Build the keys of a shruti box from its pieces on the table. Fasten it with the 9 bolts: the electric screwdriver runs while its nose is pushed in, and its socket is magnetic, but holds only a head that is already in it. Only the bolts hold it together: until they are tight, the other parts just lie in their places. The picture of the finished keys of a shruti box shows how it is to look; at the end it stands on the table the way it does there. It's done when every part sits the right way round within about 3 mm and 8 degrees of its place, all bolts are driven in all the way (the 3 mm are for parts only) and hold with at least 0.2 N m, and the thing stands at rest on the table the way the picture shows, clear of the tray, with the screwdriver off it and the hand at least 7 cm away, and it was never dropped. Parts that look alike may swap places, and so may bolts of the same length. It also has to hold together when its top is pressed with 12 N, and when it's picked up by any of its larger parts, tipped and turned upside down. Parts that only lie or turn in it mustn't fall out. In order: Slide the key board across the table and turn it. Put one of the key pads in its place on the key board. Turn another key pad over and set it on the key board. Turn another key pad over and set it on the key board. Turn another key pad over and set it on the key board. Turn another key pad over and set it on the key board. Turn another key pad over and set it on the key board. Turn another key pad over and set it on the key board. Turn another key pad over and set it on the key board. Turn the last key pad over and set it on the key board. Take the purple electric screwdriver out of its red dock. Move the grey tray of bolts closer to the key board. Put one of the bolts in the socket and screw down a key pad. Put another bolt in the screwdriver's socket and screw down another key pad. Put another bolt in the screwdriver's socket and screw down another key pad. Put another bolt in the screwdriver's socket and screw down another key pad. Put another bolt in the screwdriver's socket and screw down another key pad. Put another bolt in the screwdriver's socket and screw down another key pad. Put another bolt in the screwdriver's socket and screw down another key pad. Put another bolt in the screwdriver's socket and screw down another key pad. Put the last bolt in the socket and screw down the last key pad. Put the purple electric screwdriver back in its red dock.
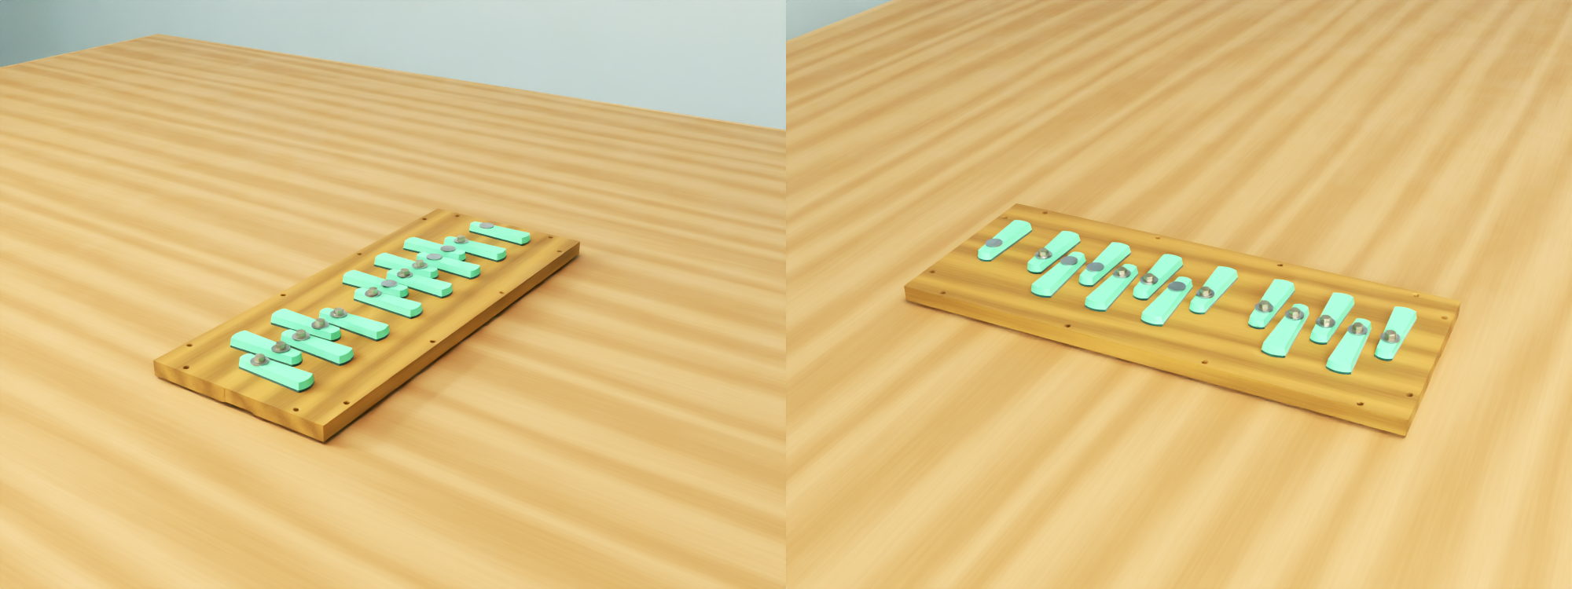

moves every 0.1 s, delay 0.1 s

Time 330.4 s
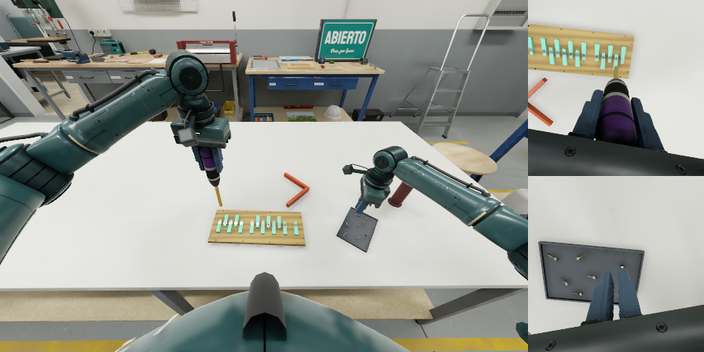C542 R588634347499600500534501594008e617575278 L471579339500600503401500517033e410553302 E500542

R504505500
hold
R500500500
hold
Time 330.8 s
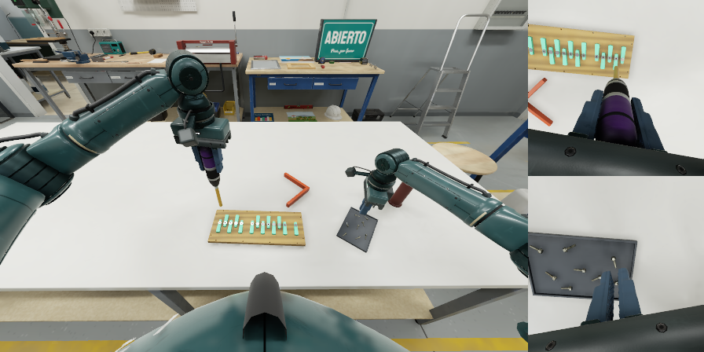C542 R590635347500600500534500594008e617575277 L471580339500600503401500517033e410553302 E500542

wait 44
R500501500
R500504500
R500507500
R500511500500501500500
R500514499
